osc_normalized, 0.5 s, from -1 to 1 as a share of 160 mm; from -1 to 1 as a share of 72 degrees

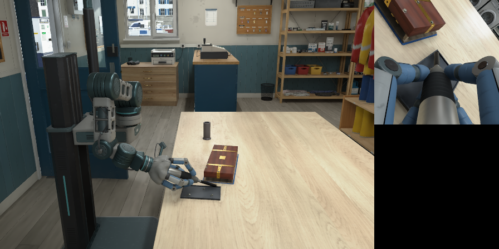R 426 -392 813, 89 13 -43, 14 -99 -1, 23, tips 0 -26 155, 28 0 156, 0 16 156, -15 0 156. Base. Camera 429 -1495 1374, -1 95 -30, 100 1 -1

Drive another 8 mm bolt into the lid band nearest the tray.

[-0.104, -0.024, 0.024, 0.000, 0.000, 0.000, 0.90, 0.000, 0.000, 0.000, 0.000, 0.000, 0.000, 0.000, 0.006, 0.000, 0.000, 0.000, -0.006, 0.000, 0.000, 0.000]
